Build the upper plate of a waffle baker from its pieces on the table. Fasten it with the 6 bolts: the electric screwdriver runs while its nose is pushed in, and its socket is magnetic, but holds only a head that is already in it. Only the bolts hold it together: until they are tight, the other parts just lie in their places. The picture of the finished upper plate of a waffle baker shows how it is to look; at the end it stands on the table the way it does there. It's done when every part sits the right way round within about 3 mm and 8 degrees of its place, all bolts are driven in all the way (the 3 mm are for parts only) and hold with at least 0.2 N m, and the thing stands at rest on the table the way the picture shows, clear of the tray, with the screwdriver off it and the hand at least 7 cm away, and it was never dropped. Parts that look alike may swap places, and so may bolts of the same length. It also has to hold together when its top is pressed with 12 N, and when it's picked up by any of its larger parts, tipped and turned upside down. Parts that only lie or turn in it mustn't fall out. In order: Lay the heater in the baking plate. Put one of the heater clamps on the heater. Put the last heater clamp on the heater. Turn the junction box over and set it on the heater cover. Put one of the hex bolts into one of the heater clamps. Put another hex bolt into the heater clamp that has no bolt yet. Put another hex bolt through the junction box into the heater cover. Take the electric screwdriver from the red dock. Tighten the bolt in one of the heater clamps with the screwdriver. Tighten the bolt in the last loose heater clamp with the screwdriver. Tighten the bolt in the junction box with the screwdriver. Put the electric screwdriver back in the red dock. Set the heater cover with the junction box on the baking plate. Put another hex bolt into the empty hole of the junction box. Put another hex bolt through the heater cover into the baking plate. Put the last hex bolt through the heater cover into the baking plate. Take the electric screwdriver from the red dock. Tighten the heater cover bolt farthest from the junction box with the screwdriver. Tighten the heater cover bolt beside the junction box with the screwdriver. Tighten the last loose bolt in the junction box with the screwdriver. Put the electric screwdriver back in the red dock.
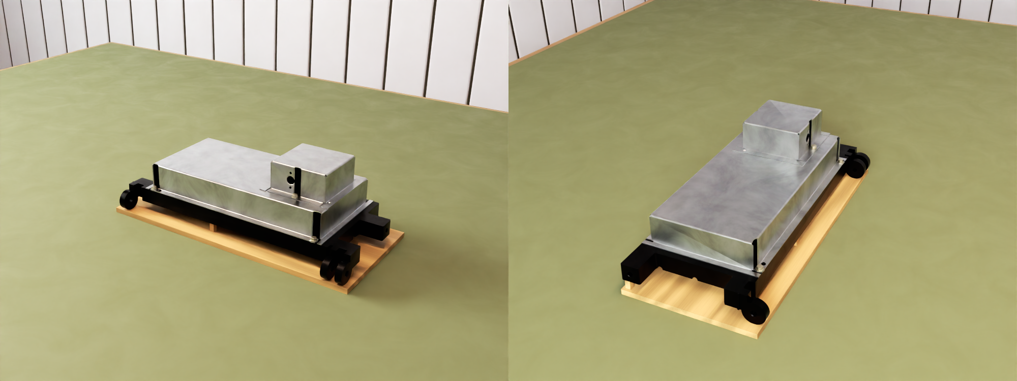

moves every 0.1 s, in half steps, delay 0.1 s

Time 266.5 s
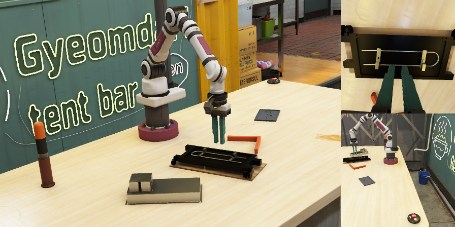C519 R537673657500600502418499557013

R544524487497504500500
R521526493
R507520496
R500514497
R500510497
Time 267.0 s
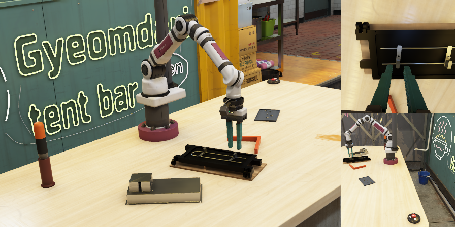C519 R545678654499600500419499559022

hold
R500502500
hold
hold
hold
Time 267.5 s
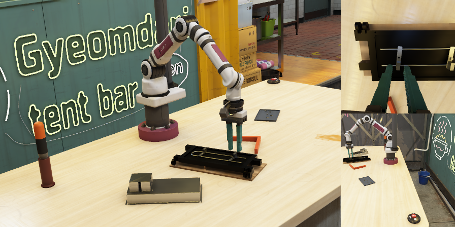C519 R545679654500600500419500559022

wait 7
R500502500
R500510500
R500516500
R500518500
R500516500
R500510500
